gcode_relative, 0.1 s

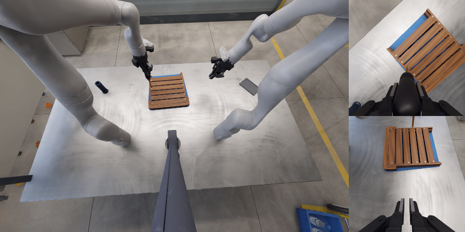R 402 -283 192, 0 43 -90, 100 0 0, 10. L 438 143 223, 5 -3 -100, -65 -76 -1, 35. Camera -104 -3 800, 36 -2 -93, -6 -100 0

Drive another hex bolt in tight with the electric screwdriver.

T1 G91 G1 X0.0 Y0.0 Z0.0 A0.0 B0.0 C0.0 S9.4
T2 G91 G1 X-1.0 Y-0.2 Z-0.2 A0.0 B0.0 C0.0 S23.5
